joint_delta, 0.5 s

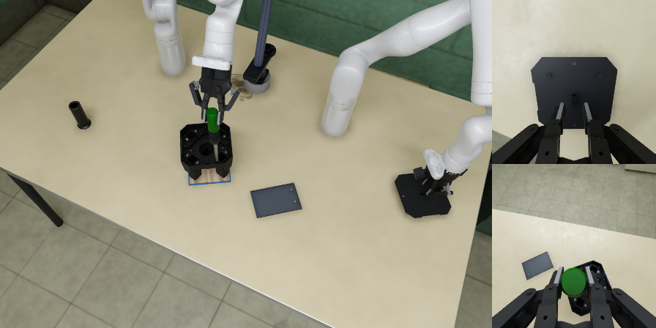R joints 32 19 -38 91 43 60 108, 428 59 1101, 52 12 -85, 21 -98 -1, 31. L joints -94 38 -37 113 31 43 94, 205 682 835, 0 -6 -100, -83 -56 3, 27. Camera 1017 433 1987, -47 -22 -85, -43 90 1

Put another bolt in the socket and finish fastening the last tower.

R501501501507503493494469 L499500500500500499500500
